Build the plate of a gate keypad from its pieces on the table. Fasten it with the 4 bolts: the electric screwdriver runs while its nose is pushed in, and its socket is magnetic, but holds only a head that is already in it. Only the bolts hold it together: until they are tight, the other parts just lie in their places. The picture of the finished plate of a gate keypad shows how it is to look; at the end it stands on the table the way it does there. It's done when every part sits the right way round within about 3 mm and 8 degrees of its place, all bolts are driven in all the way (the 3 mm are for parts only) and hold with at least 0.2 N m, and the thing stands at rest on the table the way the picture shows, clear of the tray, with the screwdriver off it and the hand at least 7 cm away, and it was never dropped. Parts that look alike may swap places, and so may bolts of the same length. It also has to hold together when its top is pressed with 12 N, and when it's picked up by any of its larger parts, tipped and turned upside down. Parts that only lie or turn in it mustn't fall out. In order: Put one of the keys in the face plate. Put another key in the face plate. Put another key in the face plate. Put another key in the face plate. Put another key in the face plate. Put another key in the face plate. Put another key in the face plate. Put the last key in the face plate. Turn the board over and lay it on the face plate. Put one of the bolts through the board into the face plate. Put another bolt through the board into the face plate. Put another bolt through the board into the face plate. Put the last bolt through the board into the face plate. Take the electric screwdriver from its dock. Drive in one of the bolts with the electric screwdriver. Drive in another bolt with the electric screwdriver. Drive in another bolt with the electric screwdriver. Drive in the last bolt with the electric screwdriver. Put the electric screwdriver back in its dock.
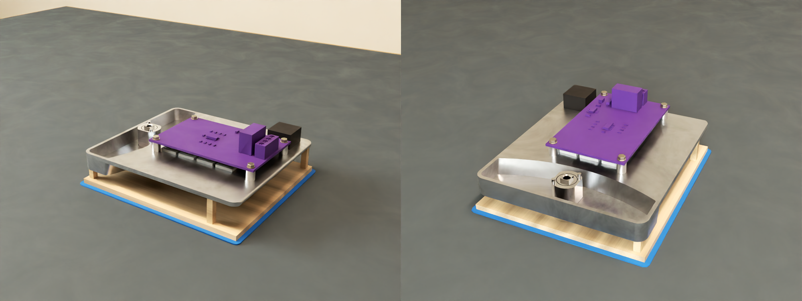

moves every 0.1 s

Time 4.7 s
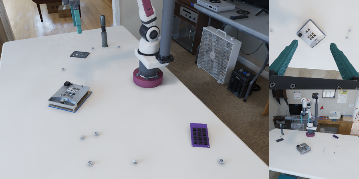C534 R440582488502600501537500407080

hold
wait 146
R501502498
R502508494
R504514488
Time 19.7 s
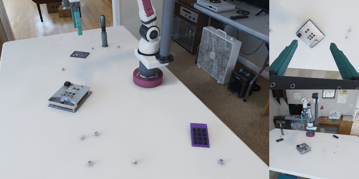C534 R441584486502600501537500407080

R505519482500501500500
R507524477500501500460
R510531472500501500460
R511536468499501500460
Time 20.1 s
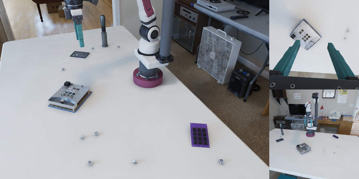C534 R444595476502600502536501407060

R511538465499502500463
R511538463499502500500
R510539462499502500500
R510540463499502500500
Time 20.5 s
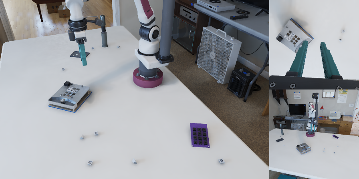C534 R448611461502600502533501406030

R511541467499502500500
R511542469499502500500
R510540469498502500500
R510539468498502500500
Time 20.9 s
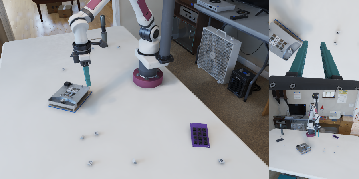C534 R453628448502600502531501405030

R510538466498503500500
R510538465
R508538464499502501500
R507537465499502501500
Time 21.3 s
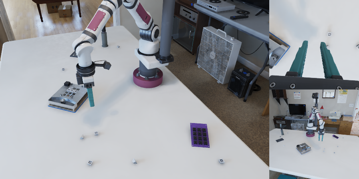C534 R457644434502600503527502404030

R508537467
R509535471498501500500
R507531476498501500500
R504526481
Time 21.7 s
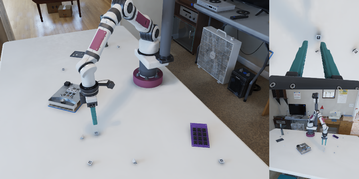C534 R460657424502600502526501403030

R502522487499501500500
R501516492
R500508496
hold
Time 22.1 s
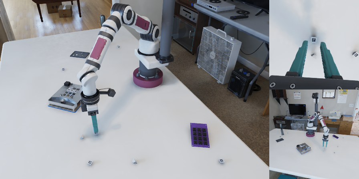C534 R460663421502600502525501403030

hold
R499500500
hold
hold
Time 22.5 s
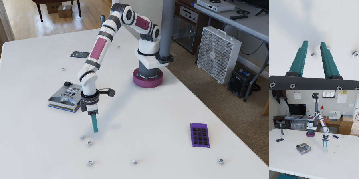C534 R460663421502600501525501403030

hold
hold
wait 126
R500500499
R499500494
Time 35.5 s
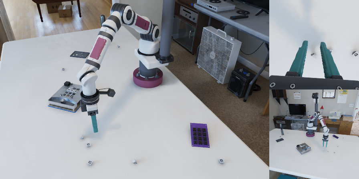C534 R460663420502600501525501403030

R497500488
R493499481
R491499477
R490499475
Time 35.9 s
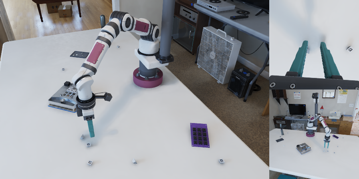C534 R457663412503600502525501403030

R490500476
R492500480
R494500485
R497500491
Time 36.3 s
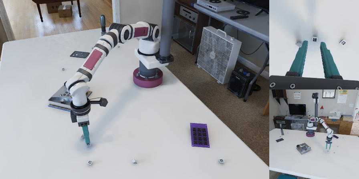C534 R454662405502600502525501403030

hold
hold
hold
R500500500
hold
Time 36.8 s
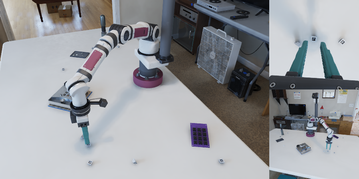C534 R454663405502600501525501403030

hold
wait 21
R500503500
R501509500
R501515501
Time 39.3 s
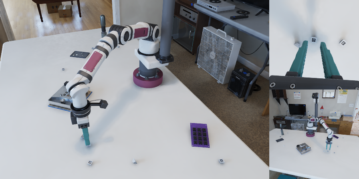C534 R455665405502600501525501403030

R501518502
R500517502
R499513500
R499507499
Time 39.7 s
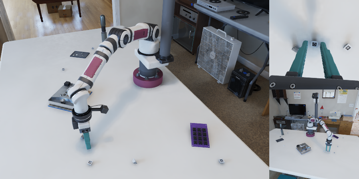C534 R455671405502600501525501403030

R500503500
hold
R500500500
R500500499500500500480
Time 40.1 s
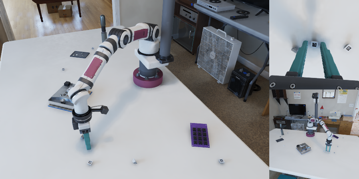C534 R455671405502600501525501403030

hold
R500500500
hold
hold
hold
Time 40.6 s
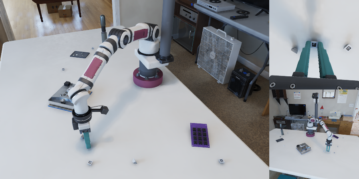C534 R455672405502600501525501403016

R500500500500500500493
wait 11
R500494501500501500500
R499485502
R495476508501502501500
R491471517501504501500
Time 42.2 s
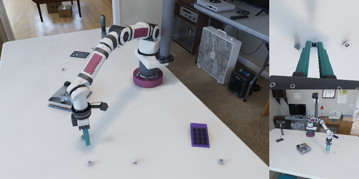C534 R454666406502600501523501403016

R485474530502507501500
R480482542502509501500
R475490548503510501500
R473495549503511502500
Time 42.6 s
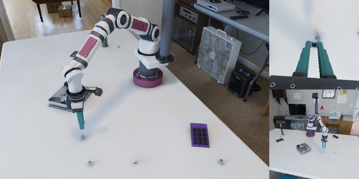C534 R446658421500600502512502401016

R473497550504512502500
R475497551504512502500
R475496552504512502500
R473495552504513503500
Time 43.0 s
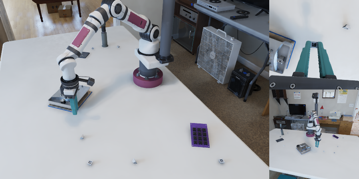C534 R435657442498600506496506400016

R473494552504513503500
R475494553503512502500
R476494552503511502500
R477494550503511502500
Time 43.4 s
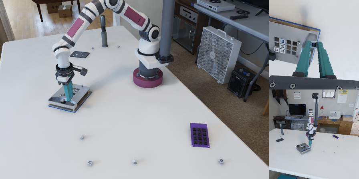C534 R425654462496600509479508403016

R480499544503509502500
R482507537503507501500
R487514526502505501500
R492518515
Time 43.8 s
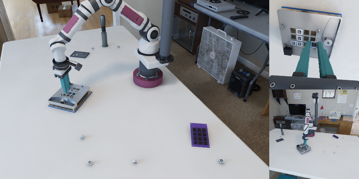C534 R418656477496599512468510406016

R497514506501501501500
R499507502
hold
hold
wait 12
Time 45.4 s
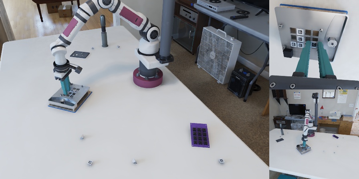C534 R417660479495599513467511406016

R500501500500500499500
R500506499499500498500
R500509499499501497500
R500509501
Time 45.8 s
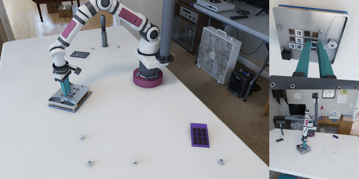C534 R417662479499599512467511406016

R500506502500500499500
R500505501
R501503499
R501501498
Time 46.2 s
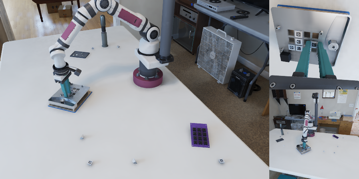C534 R417664479499599513467511406016

R502500497
hold
R501500498
R501501498
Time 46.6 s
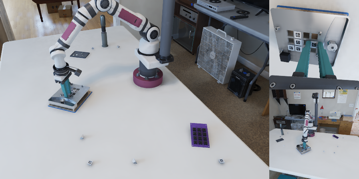C534 R417664479499599513467512406016

R501502498499500500514
R501502498499500500505
hold
hold
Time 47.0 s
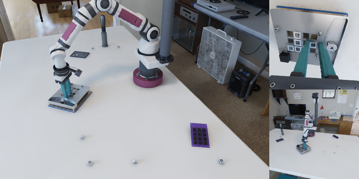C534 R418664478498599513467512406021

hold
hold
hold
hold
hold
hold
hold
hold
hold
hold
hold
hold
hold
hold
hold
hold
R500501500
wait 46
R500497499500500499500
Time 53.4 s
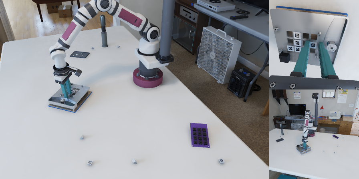C534 R418664478499599512467511406021

R500490498
R501483494499500498500
R505478487498500497500
R510481475497500495509
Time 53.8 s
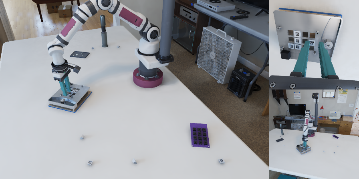C534 R418658475501599511468511406021

R516489463496500493500
R520497455495500492500
R521500453494501491500
R521502452493501490500
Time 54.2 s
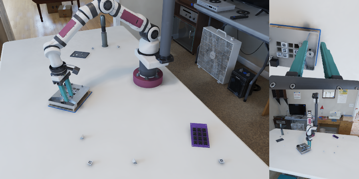C534 R426655459512599505468509406030

R520504451493500489500
R522505450493500490500
R524505450493500490500
R523503451493500490500
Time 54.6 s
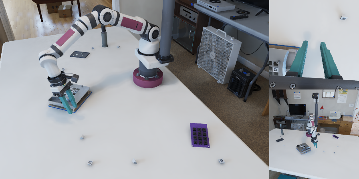C534 R435656439525597497469505405030

R521501451493500491500
R518501455494501493500
R515503461495501494500
R511506471496501496500
